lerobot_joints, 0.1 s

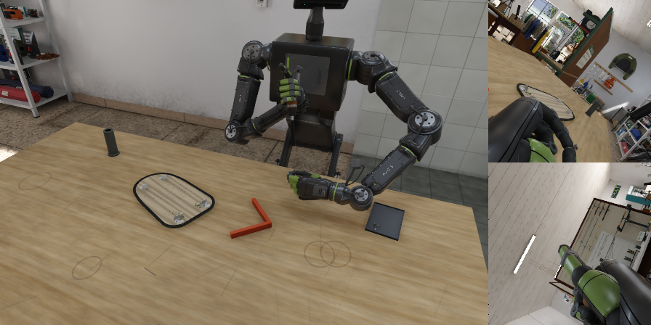R joints 30 5 -69 131 105 72 -27, 378 48 395, 61 63 49, 62 -76 20, 0, tips 65 95 80, 22 32 66, 6 29 59, -11 26 58, -29 44 73. L joints 69 41 -106 74 12 61 130, 434 61 115, -63 -77 -14, -75 64 -17, 0, tips 18 -40 105, 19 -54 107, 7 -44 67, -10 -41 60, -21 -40 54. Torso joints 364. Base. Camera 1330 255 728, -78 -32 -54, -38 93 0
{"right_j1.pos": 30.4, "right_j2.pos": 5.3, "right_j3.pos": -69.4, "right_j4.pos": 130.6, "right_j5.pos": 104.9, "right_j6.pos": 71.9, "right_j7.pos": -27.1, "right_grip.pos": 0, "right_thumb_x.pos": 65.5, "right_thumb_y.pos": 95.2, "right_thumb_z.pos": 79.6, "right_index_x.pos": 21.6, "right_index_y.pos": 32.3, "right_index_z.pos": 66.2, "right_middle_x.pos": 5.5, "right_middle_y.pos": 28.9, "right_middle_z.pos": 59.5, "right_ring_x.pos": -10.7, "right_ring_y.pos": 26.4, "right_ring_z.pos": 58.3, "right_little_x.pos": -28.6, "right_little_y.pos": 43.8, "right_little_z.pos": 73.3, "left_j1.pos": 69.4, "left_j2.pos": 40.9, "left_j3.pos": -106.0, "left_j4.pos": 74.2, "left_j5.pos": 11.6, "left_j6.pos": 60.7, "left_j7.pos": 129.8, "left_grip.pos": 0, "left_thumb_x.pos": 17.9, "left_thumb_y.pos": -40.2, "left_thumb_z.pos": 105.1, "left_index_x.pos": 19.0, "left_index_y.pos": -53.6, "left_index_z.pos": 106.7, "left_middle_x.pos": 6.8, "left_middle_y.pos": -44.1, "left_middle_z.pos": 67.4, "left_ring_x.pos": -10.2, "left_ring_y.pos": -41.2, "left_ring_z.pos": 59.7, "left_little_x.pos": -21.3, "left_little_y.pos": -40.2, "left_little_z.pos": 54.2, "t1.pos": 364.5, "forward.pos": 0.0, "left.pos": 0.0, "turn_left.pos": 0.0}

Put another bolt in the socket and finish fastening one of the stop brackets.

{"right_j1.pos": 30.3, "right_j2.pos": 5.4, "right_j3.pos": -69.4, "right_j4.pos": 130.4, "right_j5.pos": 104.8, "right_j6.pos": 71.8, "right_j7.pos": -26.9, "right_grip.pos": 0, "right_thumb_x.pos": 64.1, "right_thumb_y.pos": 95.4, "right_thumb_z.pos": 80.6, "right_index_x.pos": 21.5, "right_index_y.pos": 33.5, "right_index_z.pos": 63.1, "right_middle_x.pos": 5.4, "right_middle_y.pos": 32.5, "right_middle_z.pos": 58.4, "right_ring_x.pos": -11.5, "right_ring_y.pos": 28.6, "right_ring_z.pos": 54.3, "right_little_x.pos": -28.7, "right_little_y.pos": 43.9, "right_little_z.pos": 72.3, "left_j1.pos": 69.7, "left_j2.pos": 40.5, "left_j3.pos": -106.2, "left_j4.pos": 73.8, "left_j5.pos": 11.4, "left_j6.pos": 61.2, "left_j7.pos": 130.2, "left_grip.pos": 0, "left_thumb_x.pos": 18.0, "left_thumb_y.pos": -40.9, "left_thumb_z.pos": 104.5, "left_index_x.pos": 19.2, "left_index_y.pos": -52.1, "left_index_z.pos": 105.3, "left_middle_x.pos": 6.8, "left_middle_y.pos": -44.2, "left_middle_z.pos": 67.6, "left_ring_x.pos": -10.3, "left_ring_y.pos": -41.2, "left_ring_z.pos": 59.7, "left_little_x.pos": -21.1, "left_little_y.pos": -40.4, "left_little_z.pos": 54.0, "t1.pos": 364.5, "forward.pos": 0.1, "left.pos": 0.1, "turn_left.pos": 0.0}
